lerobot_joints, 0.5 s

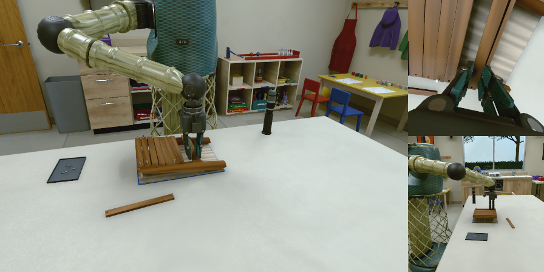R joints 84 25 76 99 82 74 64, 702 32 76, 0 0 -100, -21 98 0, 20. Torso joints 718. Base. Camera 1463 4 517, -89 8 -45, 8 100 2
{"j1.pos": 83.6, "j2.pos": 24.7, "j3.pos": 75.8, "j4.pos": 98.6, "j5.pos": 81.5, "j6.pos": 74.2, "j7.pos": 63.7, "grip.pos": 18, "t1.pos": 718.3, "forward.pos": 0.0, "left.pos": 0.0, "turn_left.pos": 0.0}

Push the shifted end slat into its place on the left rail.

{"j1.pos": 83.5, "j2.pos": 24.7, "j3.pos": 75.8, "j4.pos": 98.5, "j5.pos": 81.6, "j6.pos": 74.2, "j7.pos": 63.5, "grip.pos": 0, "t1.pos": 718.1, "forward.pos": 0.0, "left.pos": 0.0, "turn_left.pos": 0.0}
